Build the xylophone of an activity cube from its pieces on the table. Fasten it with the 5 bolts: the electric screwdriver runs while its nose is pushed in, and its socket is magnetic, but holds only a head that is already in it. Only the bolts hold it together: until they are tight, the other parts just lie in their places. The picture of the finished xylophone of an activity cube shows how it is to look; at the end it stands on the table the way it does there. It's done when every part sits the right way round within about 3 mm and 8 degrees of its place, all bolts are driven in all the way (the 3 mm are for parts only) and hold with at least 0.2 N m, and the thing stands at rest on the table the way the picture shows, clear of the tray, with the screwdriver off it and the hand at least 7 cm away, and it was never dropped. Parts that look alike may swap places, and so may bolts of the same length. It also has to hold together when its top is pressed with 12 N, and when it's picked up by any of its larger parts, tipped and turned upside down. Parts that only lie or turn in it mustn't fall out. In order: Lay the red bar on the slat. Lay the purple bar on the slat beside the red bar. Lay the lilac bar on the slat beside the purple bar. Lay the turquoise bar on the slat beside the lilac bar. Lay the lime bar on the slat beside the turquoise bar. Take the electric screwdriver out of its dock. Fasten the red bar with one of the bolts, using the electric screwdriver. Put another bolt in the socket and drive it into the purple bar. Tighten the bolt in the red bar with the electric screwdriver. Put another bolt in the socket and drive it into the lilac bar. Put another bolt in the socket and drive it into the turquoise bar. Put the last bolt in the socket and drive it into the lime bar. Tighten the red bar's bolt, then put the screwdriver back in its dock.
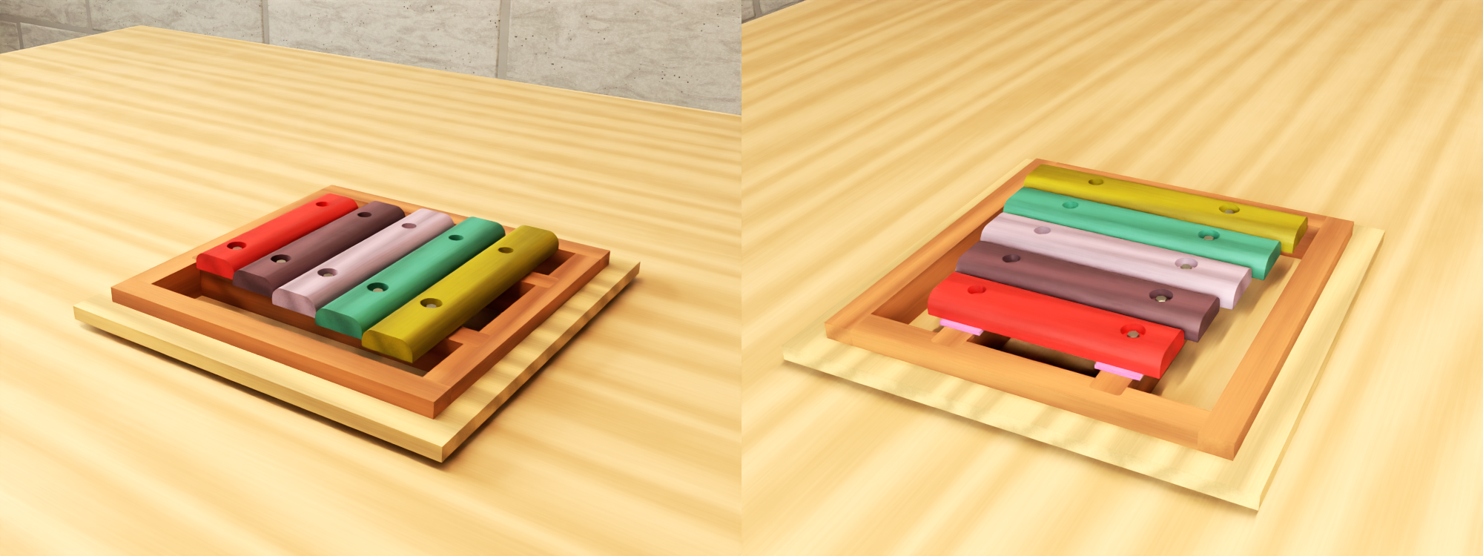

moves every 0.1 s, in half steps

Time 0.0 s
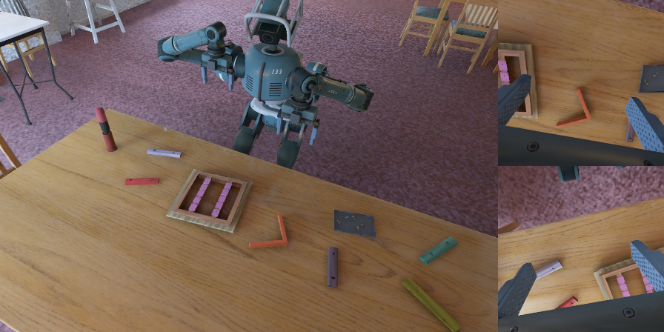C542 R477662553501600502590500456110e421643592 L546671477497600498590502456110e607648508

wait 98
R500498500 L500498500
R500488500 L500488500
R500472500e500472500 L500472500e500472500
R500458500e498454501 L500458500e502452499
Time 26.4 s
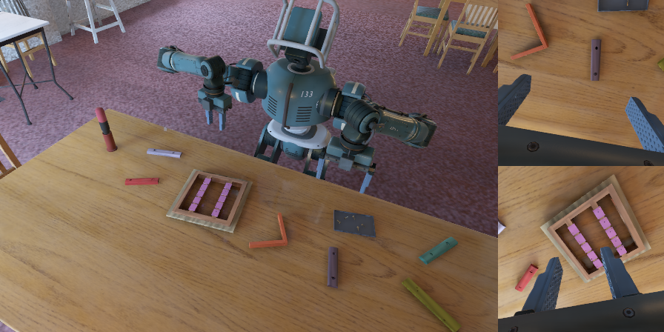C542 R476667485501600502578500437046e433632543 L567657408497600498590502456110e627635440

R422570505500532500500
R422566505500532500500e479538551
R422566505500532500500
R421568504499532503500
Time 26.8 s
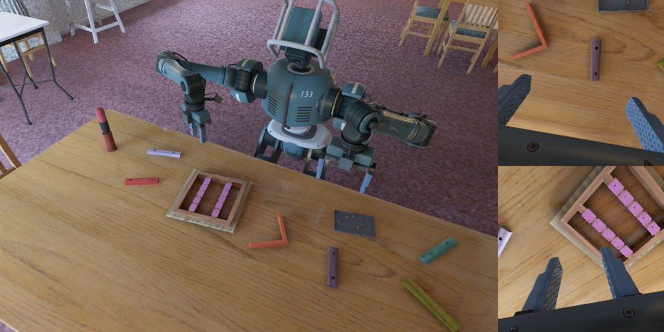C542 R459681487502600502560500420046e428641553 L568657408497600498590502456110e627635440

R421570504499532503500
R422570505500532500500
R418570505500532500500
R419568504500530500500
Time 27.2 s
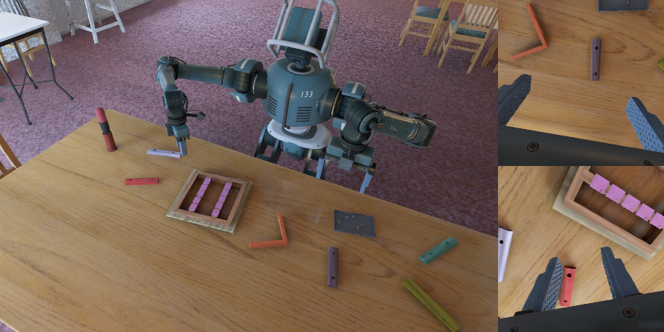C542 R442696488502600501540500408046e426649561 L567657408497600498590502456110e627635440

R420566506498530501500
R420566506499532503500
R424570504501532502500
R431570501500530500500
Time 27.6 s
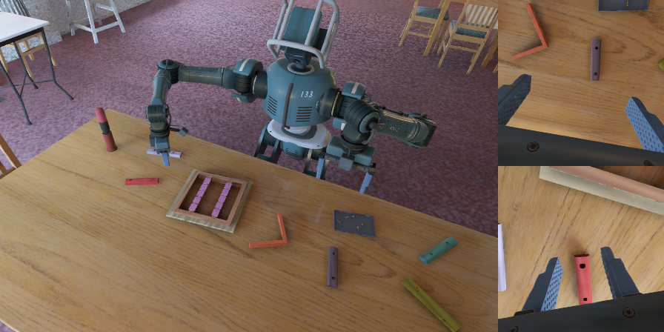C542 R427709489502600501521501402046e425654564 L567657408497600498590502456110e627635440

R439568504500526500500
R451562504498518501500
R463554503498510501500
R478546500
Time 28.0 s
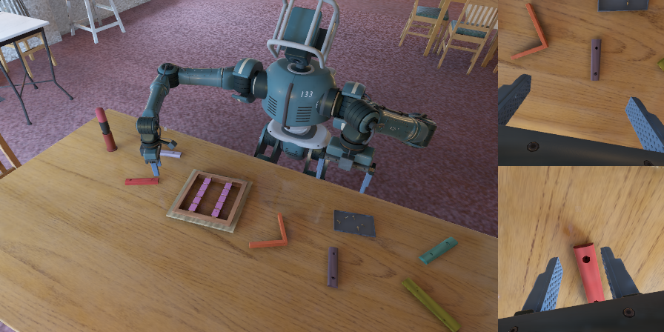C542 R416724489503600500506500400046e425658564 L567657408497600498590502456110e627635440

R490538498501502502500
R497528499
R500516500
hold
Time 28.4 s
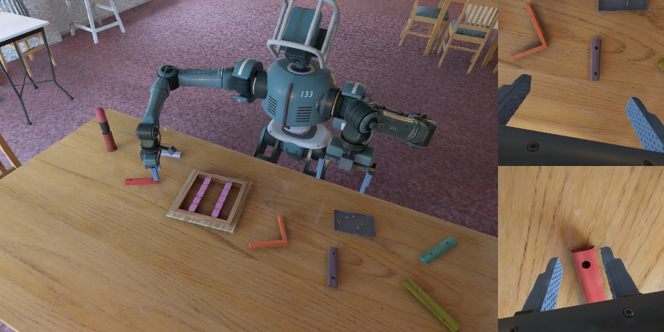C542 R415729489502600501505501400046e425660563 L567657408497600498590502456110e627635440

R500502500
hold
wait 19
R500506500
R501516497
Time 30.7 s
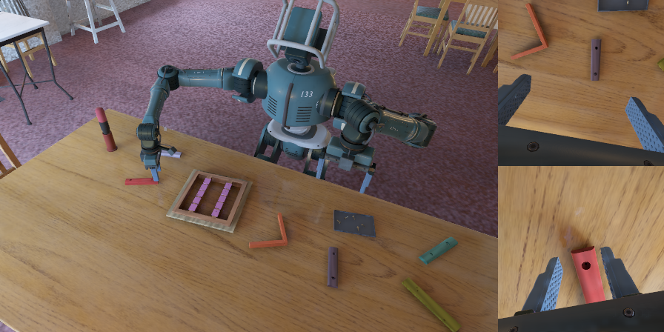C542 R415730489502600501505501400046e425660563 L568657408497600498590502456110e627635440

R501528497
R501536497e500502491
R499532498
R500524500
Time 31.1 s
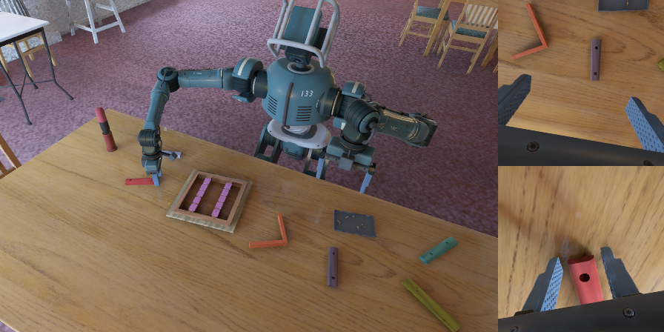C542 R415737489502600501505501400046e425661561 L568657408497600498590502456110e627635440

R500514500
hold
R500500500
R500500500499500498460
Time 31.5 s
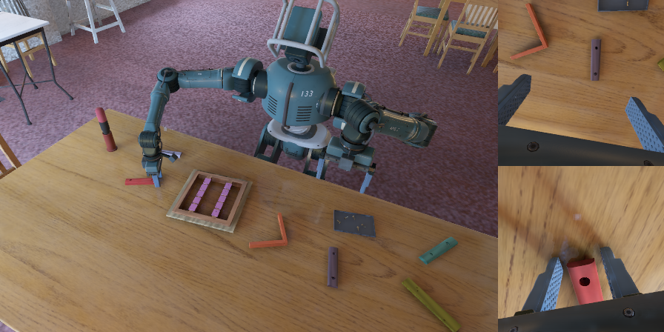C542 R415738489502600501505501400046e425662560 L568657408497600498590502456110e627635440

R500500500499500498460
R500500500500500500460
R500500500500500500464
hold
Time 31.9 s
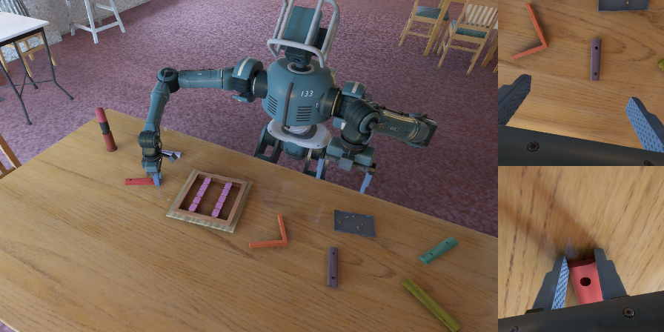C542 R415738489502600501505500400032e425662560 L567657408497600498590502456110e627635440

hold
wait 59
R501490502
R503476501
R502464499
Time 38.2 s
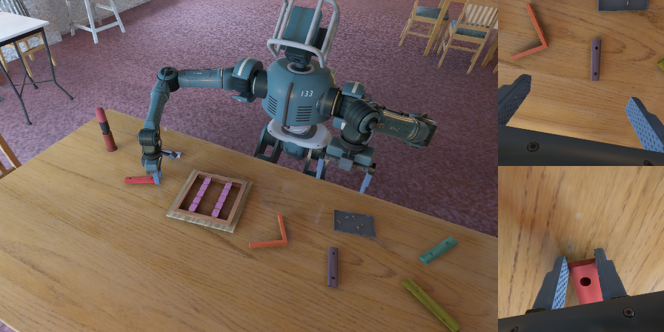C542 R415735489502600500505500400031e425661561 L567657408497600498590502456110e627635440

R504458498
R508458494
R513458489501502502500
R521462485501504502500
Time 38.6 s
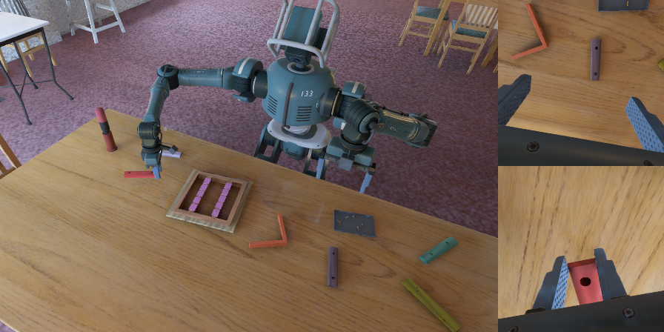C542 R417726487502600501504501400031e425659562 L567657408497600498590502456110e627635440

R527464482500506500500
R536470478500506500500
R540474473500506500500
R546476466500508500500
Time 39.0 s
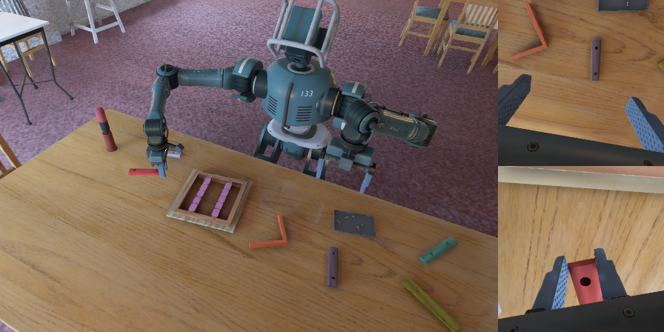C542 R425719482502600501500501400031e425657558 L567657408497600498590502456110e627635440

R551478463500508500500
R558482460500508500500e505484457
R564486457499510498500
R571488449499510498500
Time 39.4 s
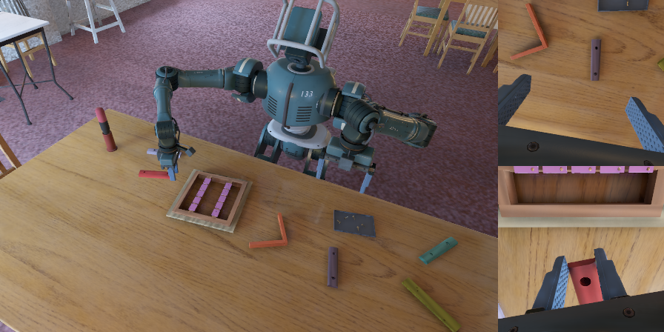C542 R438716473502600500493501400031e426654549 L568657408497600498590502456110e627635440

R578492445500512500500
R582494441500512500500
R586494439500512500500
R585494442500512500500
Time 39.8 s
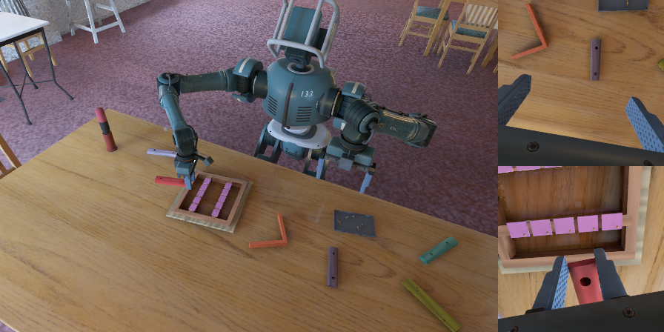C542 R455714461501600501484501401031e431654534 L567657408497600498590502456110e627635440

R582494441498512501500e535490427
R578494445497512499500
R572496451499512498500
R564502457500510500500
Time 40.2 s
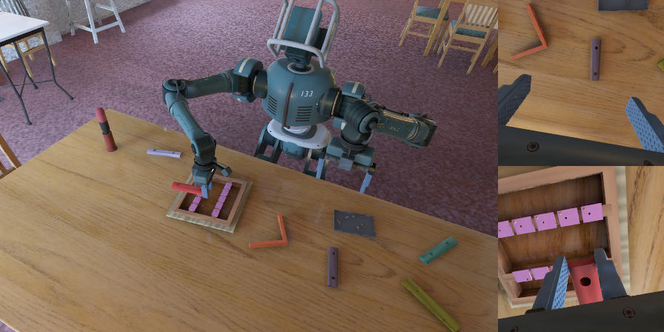C542 R471713450502600501475501403031e438652519 L567657408497600498590502456110e627635440

R555508462500508500500
R545512469
R535518476500502500500
R523524484498502501500
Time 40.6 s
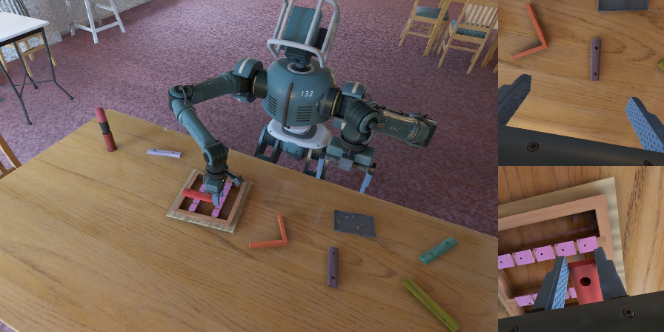C542 R479716444501600501472501404031e445654510 L568657408497600498590502456110e627635440

R515528490
R506526495
R502524499
R500516500
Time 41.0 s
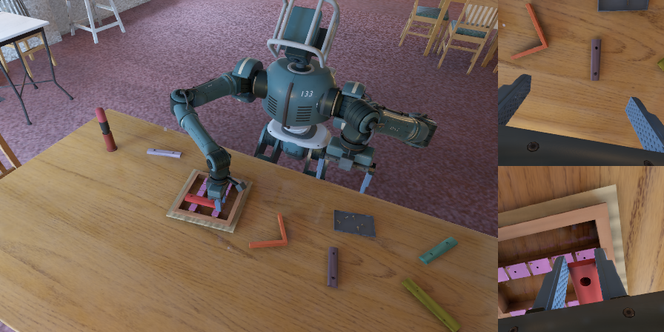C542 R481722443501600500471500404031e447657508 L567657408497600498590502456110e627635440

R500506500
hold
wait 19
R503506501
R504516500
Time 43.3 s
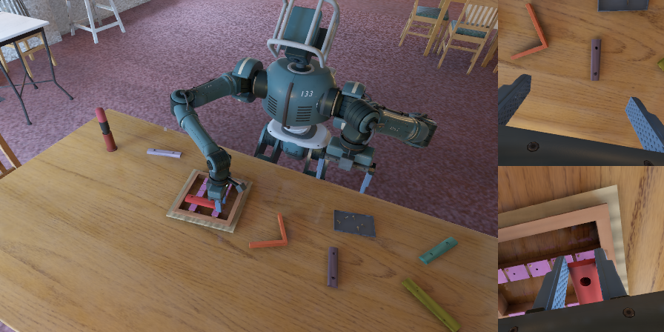C542 R482723443501600500472500404031e447657508 L567657408497600498590502456110e627635440

R504524498500498500500
R503526496497498499500
R501524497
R498522501
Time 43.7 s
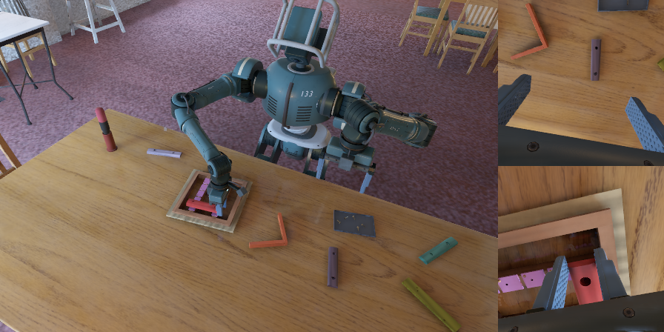C542 R482728442502600499472499404031e447660508 L567657408497600498590502456110e627635440

R498516501
R500510500
R499506498
R499506498
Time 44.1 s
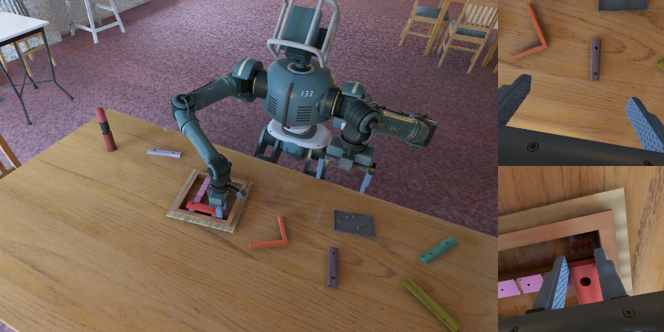C542 R482731442502600499472499404031e447661508 L567657408497600498590502456110e627635440

R500504500
hold
hold
R499500498
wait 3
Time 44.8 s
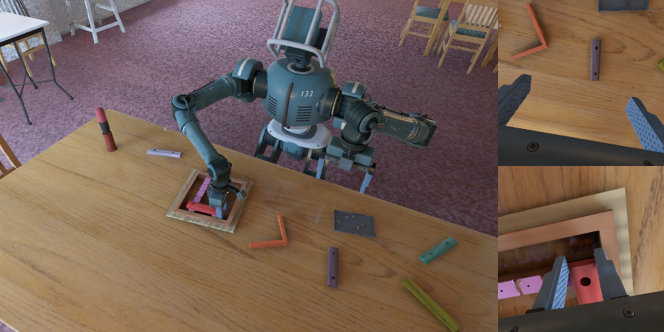C542 R482731442502600499472500404031e447662507 L567657408497600498590502456110e627635440

hold
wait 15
R499500498500500500514
R499500498500500500508
hold
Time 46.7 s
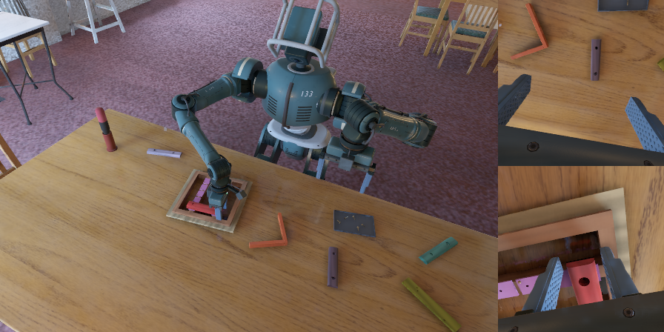C542 R482731442502600499472500404045e447662507 L567657408497600498590502456110e627635440

hold
hold
hold
hold
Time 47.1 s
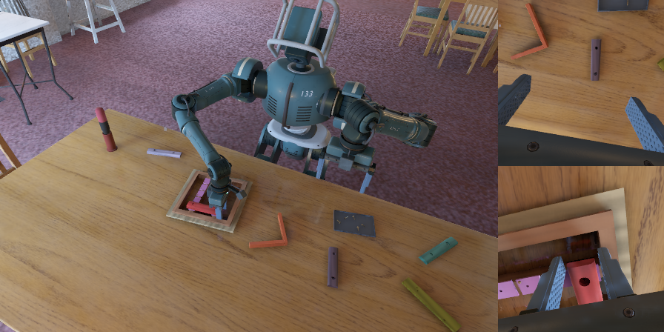C542 R482731442502600499472500404039e447662507 L567657408497600498590502456110e627635440

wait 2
R500492500
R501480502
R501462502
R500446500e499466503
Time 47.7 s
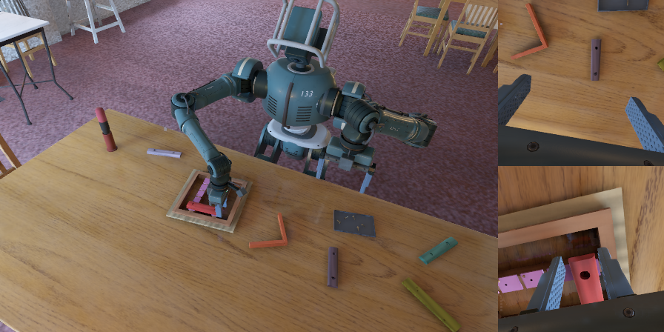C542 R482727442502600499472499404039e447660508 L567657408497600498590502456110e627635440

R502432499 Le500500500
R503426501e499462503
R502432499
R498452501
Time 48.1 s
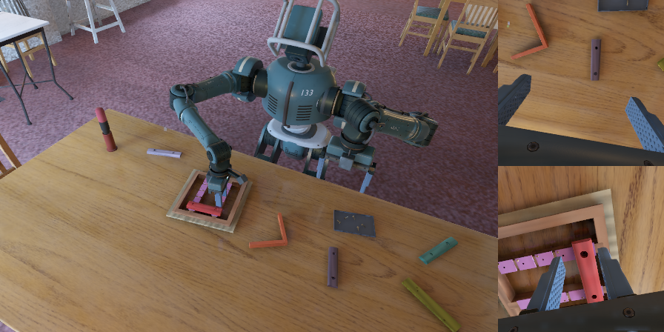C542 R482712442502600499472499404039e447652509 L568657409497600498590502456110e628634440

R497462499
R500474500
R500488500
R500494500
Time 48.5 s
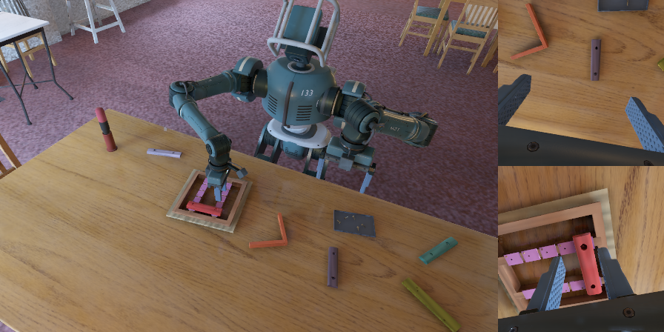C542 R482707442502600499472500404039e447649509 L568657408497600498590502456110e628635440

hold
hold
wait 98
R496498502 L499502498500500500460
R487494511 L501514493500504500460
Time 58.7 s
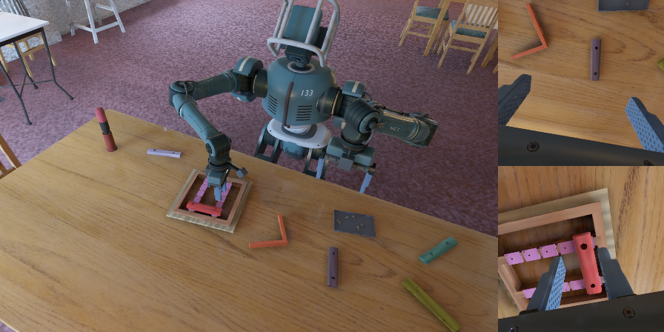C542 R482706443502600499472500404039e447649509 L567657408497600498590502456108e628635440

R477490521500504500500 L500528487500512500460e504498504
R462482535500514500500 L501540479500528500460e508494507
R449476546500526500500 L504544476500542500460
R437472554500540500500 L504548476500552500465
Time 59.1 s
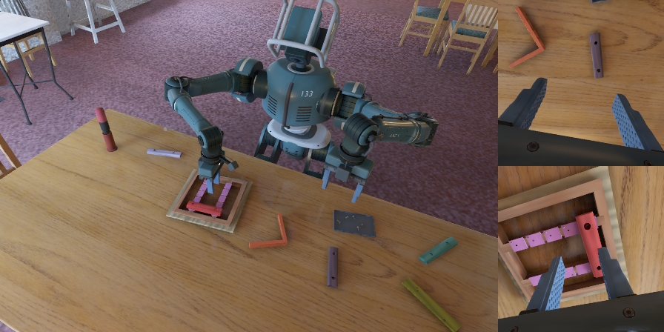C542 R474703449501600499463499407039e440648517 L568665404497600499580502440072e629635441

R432472556502552499500 L503546474500558500500e502518495
R431470559502556499500 L502542477500560500500
R429468560502558499500e470484573 L502542477500560500500
R429468560502558499500 L502544477498560501500
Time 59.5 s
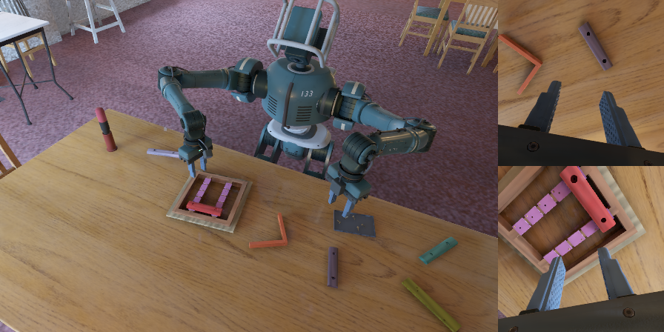C542 R459696462501600499429500429039e432645532 L569675399497600500547502412046e628640439

R430468557502558499500 L504542478498558501500
R428470558500558500500 L504542478500560500500e502514495
R430470557500556500500 L504542478500560500500
R430472557503556501500 L504544478500560500500
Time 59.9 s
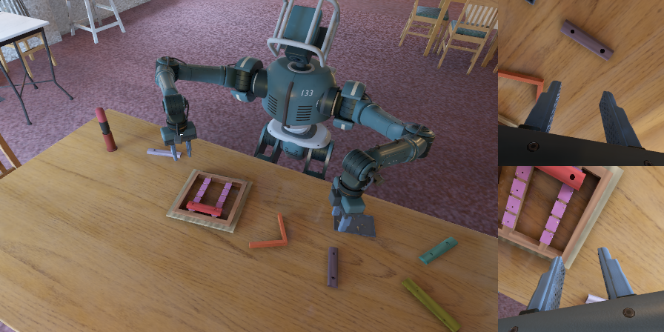C542 R445689475501600498406500465039e428643548 L570683394496600501506501400046e628643438

R430472557503558501500 L504546478500560500500
R431470555502558499500 L502542477500558500500
R430466557500558500500 L502540477498560501500
R430466557500558500500 L504540476498560501500
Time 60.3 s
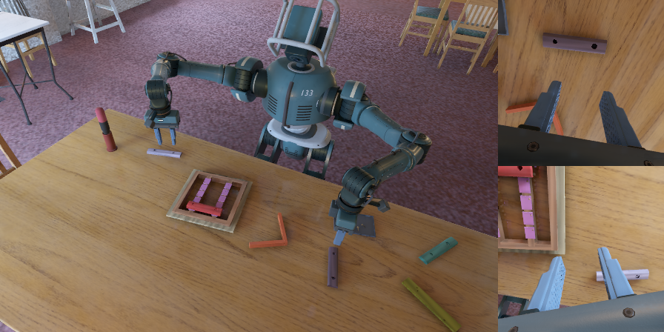C542 R430683488501600499400501507039e427644561 L571693389497600502462501407046e627648437

R431466555503556501500 L504542478500560500500e492512497
R433468554503556501500 L503544479500558500500
R433470558500558500500 L502544477500560500500
R433470563500558500500 L502544477498560501500
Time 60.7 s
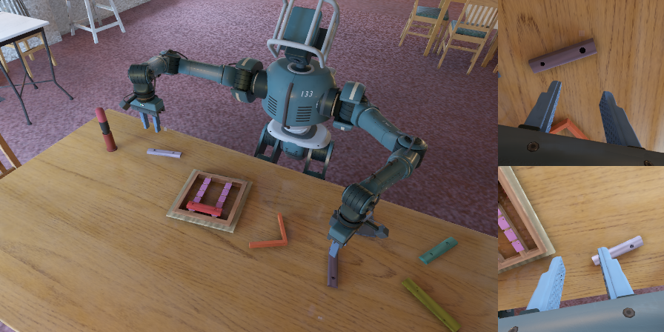C542 R418677498500600499410500543039e427646569 L572701384498600503431501428046e625652436

R431472563502556499500e505500533 L504544476498560501500
R432474556503552501500 L504546476499560498500
R436480552501544502500 L502544477500558500500
R443490546501532502500 L501546479498560501500
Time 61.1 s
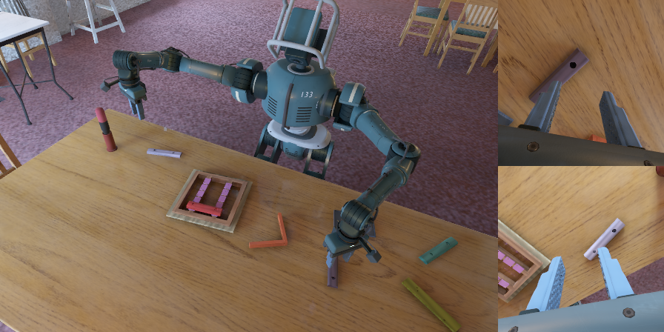C542 R402670512500600500436500577039e428647575 L573712378500600503405501470046e621657435

R453500541500520500500 L502548481498560501500
R470510529500510500500 L500548482500558500500
R481520516 L502548481500552500500
R490524507 L504552485500538500500
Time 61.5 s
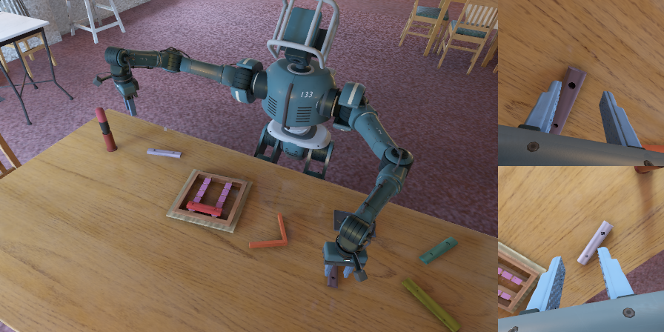C542 R395672519500600500444500583039e428649578 L573722374501600503401500511046e618662434

R497524504 L504550489498522501500
R500514500 L502538495e494510501
R500506500e499498503 L501524497
L500512500500500500500
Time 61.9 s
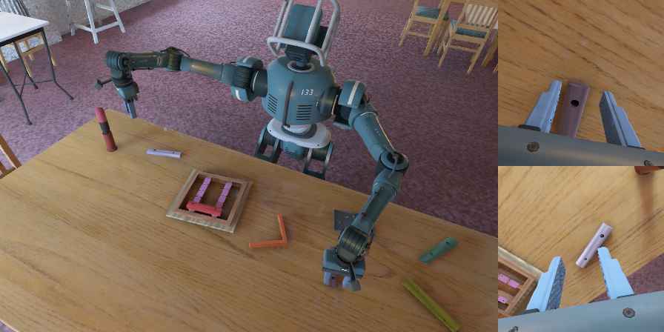C542 R395675519500600500444500583039e428649580 L574730372501600503402500521046e616665434

L500508500
hold
hold
hold
hold
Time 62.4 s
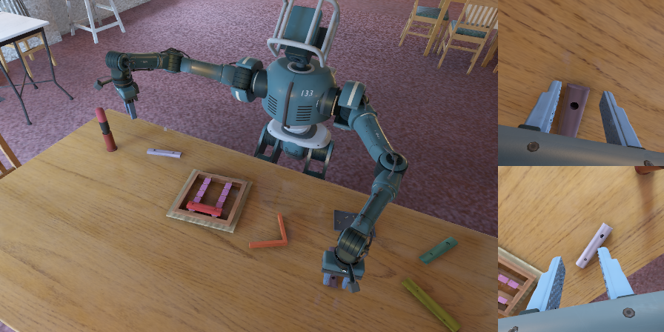C542 R395676519500600500444500583039e428650579 L574731372501600503402500521046e616666434

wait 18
L500502500
L501512502
L503524501
L503534501
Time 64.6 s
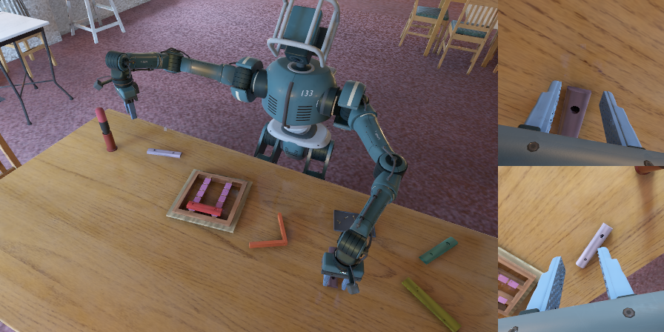C542 R395676519500600500444500583039e428650579 L574734372501600503402500521046e616667434

L501534502
L501528502
L501518502
hold
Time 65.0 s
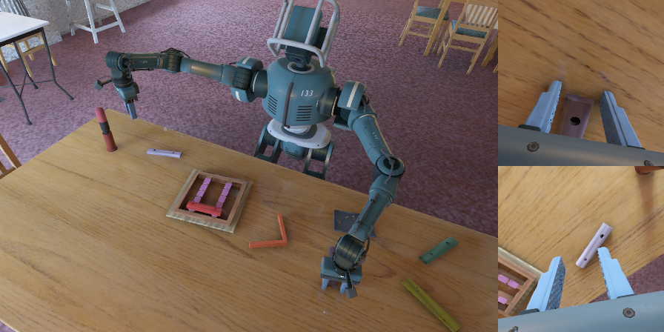C542 R395676519500600500444500583039e428650579 L574740373501600503402500521046e615670434

L497502499
L499500498500500500460
L500500500500500500460
L500500500500500500460
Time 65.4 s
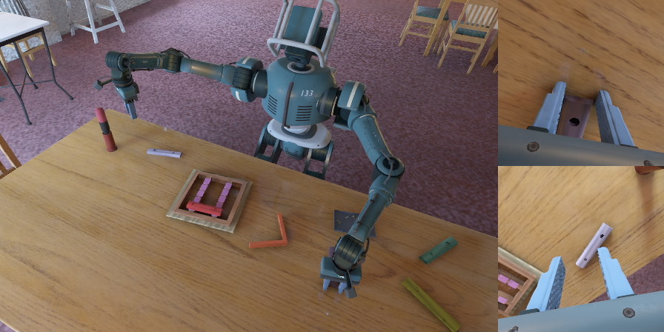C542 R395676519500600500444500583039e428650579 L574740372501600503402500521032e615670434

L500500500500500500464
hold
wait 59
L500490500
L500474500e505480497
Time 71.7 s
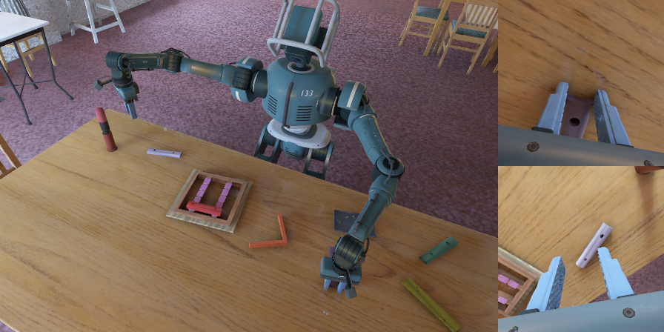C542 R395676519500600500444500583039e428650579 L574739372501600503402500521031e615670434

L498458501
L496452504500498500500
L489454510500494500500
L483456515500490500500
